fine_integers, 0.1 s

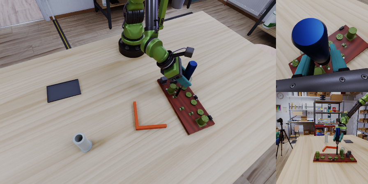R 425 8 147, 47 60 -65, 79 -61 1, 37. Camera 622 -380 588, -45 34 -83, 52 85 7
42487,838,14742,-22981,-11284,-10685,3656

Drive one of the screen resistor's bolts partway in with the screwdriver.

42433,895,14672,-22961,-11218,-10567,63
